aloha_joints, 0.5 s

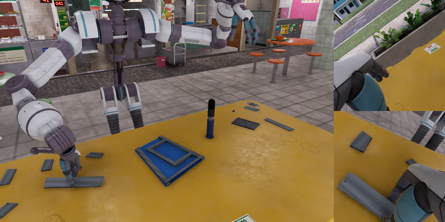R joints 64 49 -59 77 82 -99 -138, 644 -416 788, 20 -7 -98, -92 34 -21, 11, tips 21 36 153, 23 81 155, 9 54 92. L joints 65 71 -13 113 72 -96 26, 611 476 1300, 0 0 -100, -100 0 0, 119, tips 21 14 152, 30 -130 154, 6 -130 154. Torso joints 520. Base. Camera 1529 -367 1458, -83 38 -42, 43 90 -3
[1.141, 1.232, -0.231, 1.969, 1.257, -1.674, 0.455, 1.00, 0.021, 0.014, 0.152, 0.030, -0.130, 0.154, 0.006, -0.130, 0.154, 1.123, 0.859, -1.031, 1.341, 1.428, -1.731, -2.405, 0.09, 0.021, 0.036, 0.153, 0.023, 0.081, 0.155, 0.009, 0.054, 0.092, 0.520, 0.000, 0.000, 0.000]

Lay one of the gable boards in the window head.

[1.141, 1.232, -0.232, 1.968, 1.256, -1.674, 0.455, 1.00, 0.021, 0.013, 0.152, 0.030, -0.130, 0.154, 0.006, -0.130, 0.154, 1.141, 0.852, -1.021, 1.326, 1.484, -1.813, -2.399, 0.15, 0.021, 0.032, 0.153, 0.022, 0.085, 0.155, 0.009, 0.054, 0.093, 0.520, 0.000, 0.000, 0.000]
